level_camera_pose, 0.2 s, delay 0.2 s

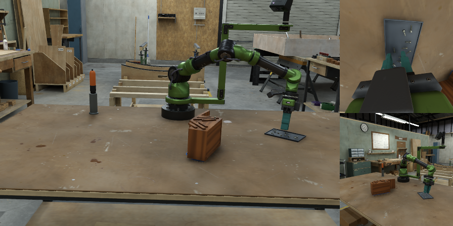R 515 440 1437, -12 98 -17, -41 -21 -89, 26. Camera 473, 1 26 97, 100 -3 0
R629610609488598483459479411026

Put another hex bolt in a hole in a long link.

R629611609487598483455479413011
